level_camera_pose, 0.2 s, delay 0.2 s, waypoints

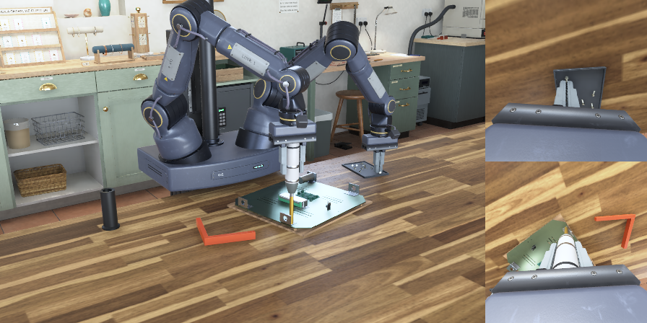R 118 442 1301, 0 100 0, -97 0 -25, 35. L 452 599 1743, 0 100 0, -98 0 -21, 2. Base. Camera 614, -1 31 95, 100 2 0
R529610575500600500403500475035 L613650686500600500402500479002 B500500500

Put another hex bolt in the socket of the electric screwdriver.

R529611575500600500403500475000 L613649686500600499402500479000 B500499500
